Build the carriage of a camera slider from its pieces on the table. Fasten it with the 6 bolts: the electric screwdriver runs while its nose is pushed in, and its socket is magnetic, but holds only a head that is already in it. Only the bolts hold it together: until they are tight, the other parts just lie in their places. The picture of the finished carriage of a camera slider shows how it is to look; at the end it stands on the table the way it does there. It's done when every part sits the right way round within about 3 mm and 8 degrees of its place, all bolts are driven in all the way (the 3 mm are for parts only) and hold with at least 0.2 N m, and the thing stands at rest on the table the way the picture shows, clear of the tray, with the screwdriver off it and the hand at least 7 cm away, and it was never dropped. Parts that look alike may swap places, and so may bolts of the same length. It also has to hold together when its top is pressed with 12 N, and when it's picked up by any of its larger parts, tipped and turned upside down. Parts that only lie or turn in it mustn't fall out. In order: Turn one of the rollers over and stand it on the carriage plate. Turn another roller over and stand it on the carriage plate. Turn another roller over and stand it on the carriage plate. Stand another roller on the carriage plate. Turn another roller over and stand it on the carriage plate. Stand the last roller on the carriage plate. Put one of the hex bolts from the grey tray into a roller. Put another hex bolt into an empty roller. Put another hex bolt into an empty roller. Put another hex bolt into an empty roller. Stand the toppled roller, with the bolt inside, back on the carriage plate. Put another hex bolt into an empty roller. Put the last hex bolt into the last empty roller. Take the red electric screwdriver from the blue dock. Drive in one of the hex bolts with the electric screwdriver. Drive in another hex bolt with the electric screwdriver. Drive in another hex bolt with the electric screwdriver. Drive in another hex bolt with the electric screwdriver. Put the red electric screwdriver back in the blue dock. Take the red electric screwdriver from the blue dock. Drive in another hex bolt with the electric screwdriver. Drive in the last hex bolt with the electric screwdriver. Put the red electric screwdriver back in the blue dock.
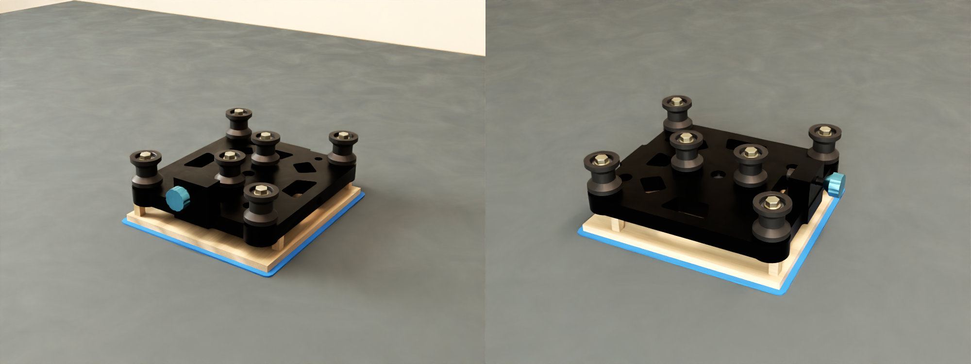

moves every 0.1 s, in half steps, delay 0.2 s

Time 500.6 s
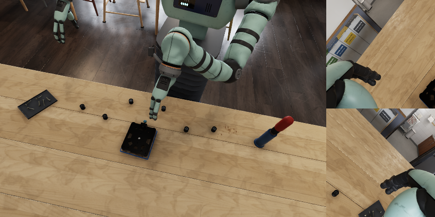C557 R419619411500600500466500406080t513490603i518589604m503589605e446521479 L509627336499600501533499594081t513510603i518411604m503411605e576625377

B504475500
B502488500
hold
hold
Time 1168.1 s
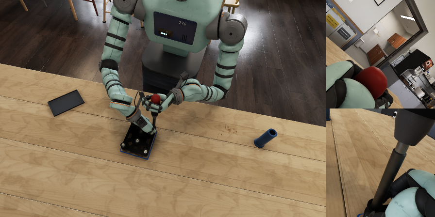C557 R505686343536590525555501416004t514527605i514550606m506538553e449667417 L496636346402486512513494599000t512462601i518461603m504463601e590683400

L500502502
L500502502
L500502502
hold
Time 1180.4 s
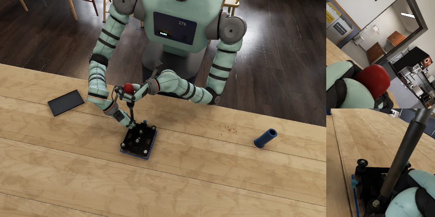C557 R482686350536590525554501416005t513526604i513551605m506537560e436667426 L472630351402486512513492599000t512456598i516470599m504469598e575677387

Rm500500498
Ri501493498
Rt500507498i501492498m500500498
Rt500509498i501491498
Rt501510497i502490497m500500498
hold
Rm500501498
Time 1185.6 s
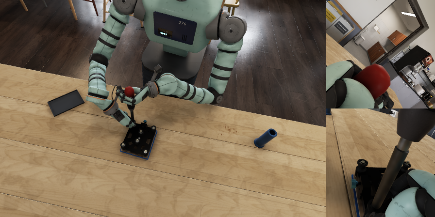C557 R482686350536590525554501416004t514527604i513550605m506538553e436667426 L472636353402487512513492599000t512456598i517469600m504469598e578678388

hold
L502502500
L502504500
hold
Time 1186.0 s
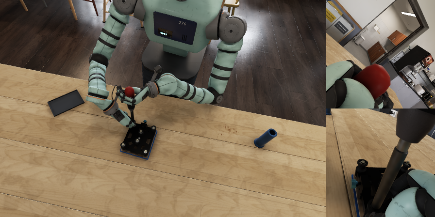C557 R482686350536590525554501416004t514527604i513550605m506538553e436667426 L472637353402487512513492599000t512456598i516470599m504469598e578678389

hold
L500502500
hold
L502502500
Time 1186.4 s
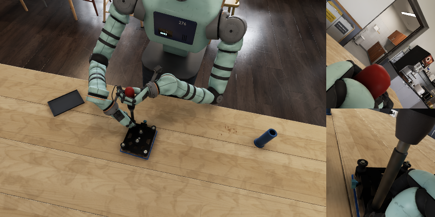C557 R482686350536590525554501416004t514527604i513550605m506538553e436667426 L472637353402487512513492599000t512456598i516470599m504469598e578678389

L502504500
hold
hold
hold
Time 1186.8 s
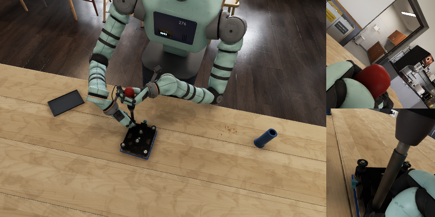C557 R482686350536590525554501416004t514527604i513550605m506538553e436667426 L472637353402487512513492599000t512456598i516470599m504469598e578678389

hold
L502504500
Li498517488
hold
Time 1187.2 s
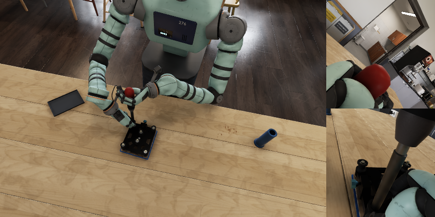C557 R482686350536590525554501416004t514527604i513550605m506538553e436667426 L472637353402487512513492599000t512456598i516470599m504469598e578678389

Li498518487
hold
L502504500i498519485
hold
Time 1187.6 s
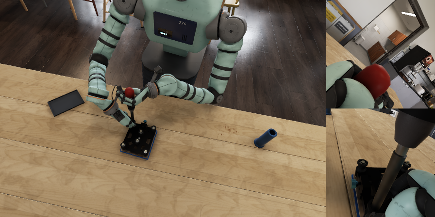C557 R482686350536590525554501416004t514527604i513550605m506538553e436667426 L472638353402487512513492599000t512456598i517468600m504469598e578678389

Rt500508497i501491497 Lt504483489i499511493
L500500502t505482488i499509495
hold
Rt500508498 Li499512492
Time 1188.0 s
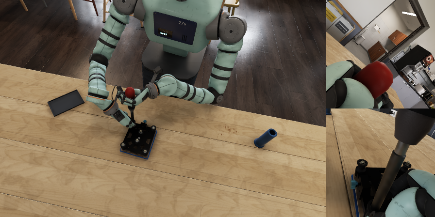C557 R482686350536590525554501416002t514528604i514549605m506538553e436667426 L472638353402487512513492599000t512453597i516472598m504469598e579678389

Li498515490
hold
hold
Lt506483489i498515489
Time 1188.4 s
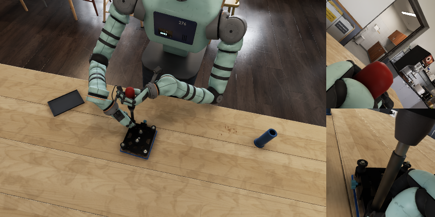C557 R482686350536590525554501416002t513529604i513549605m506538553e436667426 L472638353402487512513492599000t512452596i517469600m504469598e579678389

hold
hold
Li499512492
hold
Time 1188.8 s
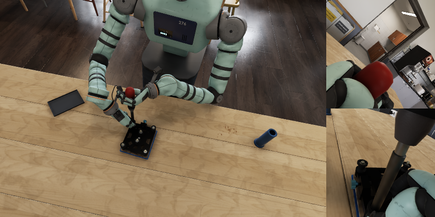C557 R482686350536590525554501416002t513529604i513549605m506538553e436667426 L472638353402486512513492599000t512452596i516470599m504469598e579678390

hold
Li499514491
Li498514490
hold
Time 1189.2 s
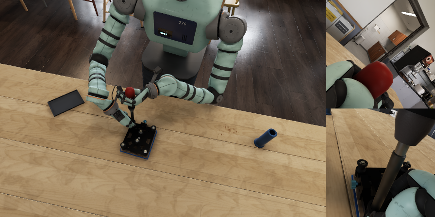C557 R482686350536590525554501416002t513529604i513549605m506538553e436667426 L472638353402486512513492599000t512452596i517469600m504469598e579678390

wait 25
Rt500507498i501493497 L502498500
Rt500502499i500499499m500499503 L502496500
R500496500t500495500i500506500m500500505 L502492500t507483489
R498494500t499492501i499509501m500498507 L502488500
R494486498t499492501i499509501m499499506 L502482502
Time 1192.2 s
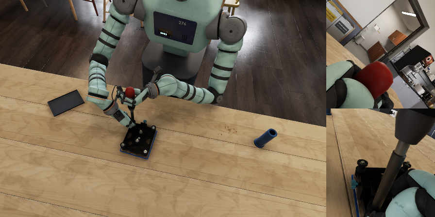C557 R482686350536590525554501416002t513529604i513549605m506538554e436667426 L472638353402487512513492599000t512452596i516470599m504469598e579678389

R490478495i500505500m499500504 L502480504e497492486
R489474493t500498500 L502478502
R489470487500498500500 L504478498
R494472479500494500500 L509480491
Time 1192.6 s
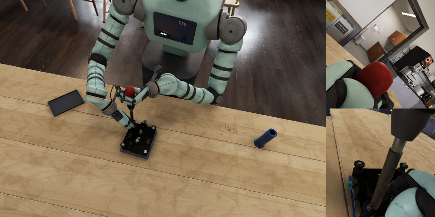C557 R481684349536590525554501416014t512521605i513558605m505536561e435666425 L472636353402486512513492599000t512452596i516470599m504469598e578678388

R506478472500488500500 L516486479
R521484464500482500500 L524488470
R532490456500478500500 L531492464502500500500
R536494457498478500500 L531494464
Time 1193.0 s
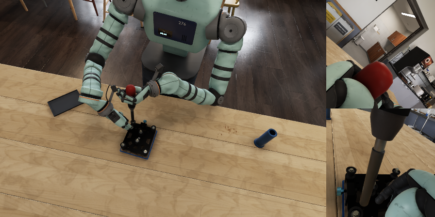C557 R479679344535590527559501419014t512520605i513558605m505537562e434661419 L474632350402486512513492599000t512452596i516470599m504469598e579676385

R533496464498480502500 L527496468502500498500
R524496474498486502500 L520496477e526482478
R515496487498492500500 L513494489
R506496496500496500500 L506494496
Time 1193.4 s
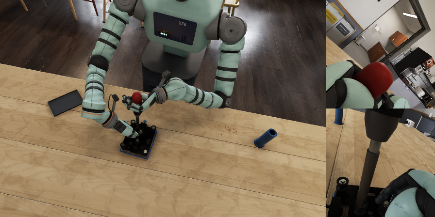C557 R486678335531590532571501430014t512520605i513558605m505537562e442654407 L480632342402486512513491599000t512452596i516470599m504469598e585673380

hold
hold
hold
hold
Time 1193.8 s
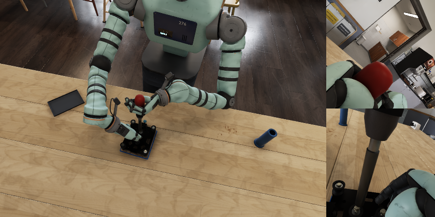C557 R488678333529589534574501433014t512520605i513558605m505537562e445651404 L482631340402486512513490599000t512452596i516470599m504469598e588671378

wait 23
R502500504 L500496502
R504504506
R507514513 L498498504500500498500
R513526519e511526515 L496498504502500496500
R514528521 L496496504502500494500t508483489
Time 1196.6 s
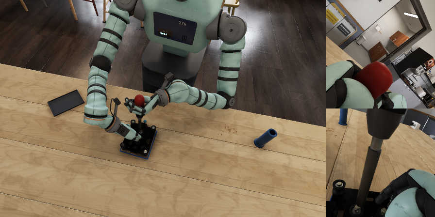C557 R488679333529590534574501433014t512520605i513558605m505537562e445652404 L482631340402486512513490599000t512452596i516470599m504469598e588671378

R513522519
R509514515
R505508508
R504500504
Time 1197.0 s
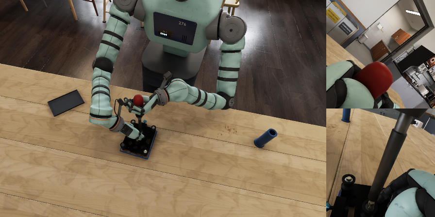C557 R491685337529590534574501433014t512520605i513558605m505537562e446657408 L481632340401488512513489599000t512452596i516470599m504469598e587671377

R502498504
Rt500504500i499498500
Rt500506500i499496500
Rt500506500i500496500
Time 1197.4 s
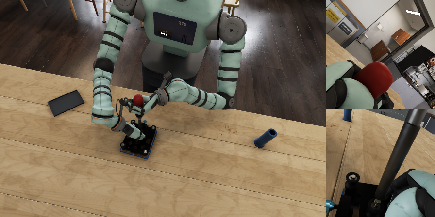C557 R492686338529590534574501433014t512520605i513558605m505537562e447658409 L481632340401488512513489599000t512452596i516470599m504469598e587671377

Rt500505500i500496500
Rt500505500i500496500
Rt500501500i500499500
Rt501504499i501496499
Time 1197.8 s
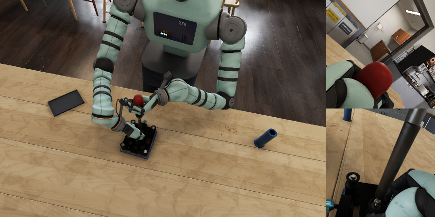C557 R492686338529590534574501433007t512526605i513555605m505537562e447658409 L481632340401488512513489599000t512452596i516470599m504469598e587671377

Rt501507497i501494498m500500498
Rm501500497
Rt500507498i501493498
R502496504m500500497
R501496508
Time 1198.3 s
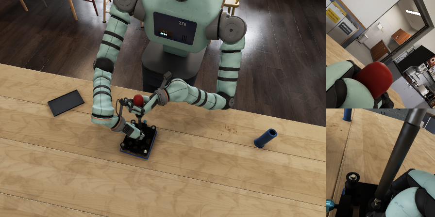C557 R492686338529590534574501433004t513528604i513553605m505537561e447658409 L481632340401488512513489599000t512452596i516470599m504469598e587671377

R499498508m500500498
R500498506
Rm500500499
R502496502
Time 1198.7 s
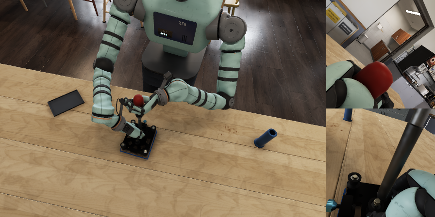C557 R492686338529590534574501433004t513529604i513553605m505537557e446659409 L481632340401488512513489599000t512452596i516470599m504469598e587671377

hold
hold
R498498502
hold
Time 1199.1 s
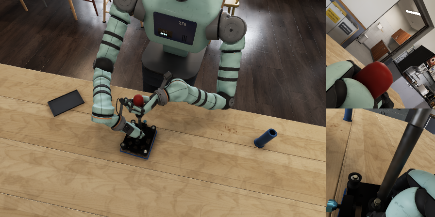C557 R492686338529590534574501433004t513529604i513553605m505537556e446659409 L481632340401488512513489599000t512452596i516470599m504469598e587671377

R502496502
hold
hold
Rt501506498
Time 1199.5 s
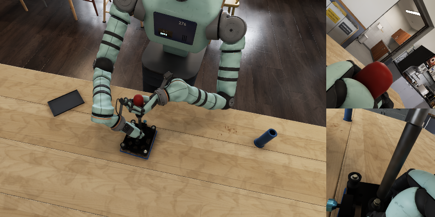C557 R492686338529590534574501433003t513529604i513553605m505537556e446659409 L481632340401488512513489599000t512452596i516470599m504469598e587671377

hold
R500498502t501507498i501493498m500500499
Rt501508498i501492498m500500498
Rt501509498i501491498
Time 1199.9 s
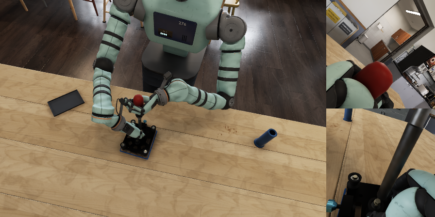C557 R492686338529590534574501433003t513529604i513553605m505537556e446659409 L481632340401488512513489599000t512452596i516470599m504469598e587671377

Rm500501498 Li498514490
Rt501509497i501491497
hold
Rm500500499
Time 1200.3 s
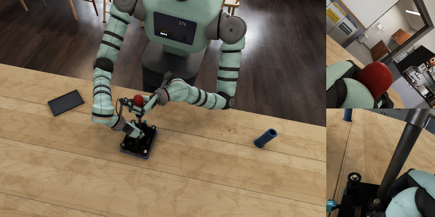C557 R492686338529590534574501433003t513529604i513552605m505537555e446659409 L481632340401488512513489599000t512452596i516470599m504469598e587671377

hold
hold
hold
hold
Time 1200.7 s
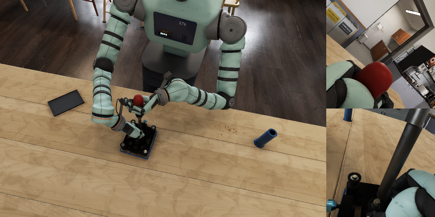C557 R492686338529590534574501433003t513529604i513552605m505538553e446659409 L481632340401488512513489599000t512452596i516470600m504469598e587671377

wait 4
R500498504
R496498506
hold
hold
R502498504
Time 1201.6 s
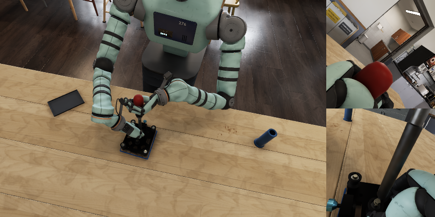C557 R491686338529590534574501433003t513529604i513552605m505538553e446659409 L481632340401488512513489599000t512452596i516470600m504469598e587671377

hold
R502496502
R500496500
hold
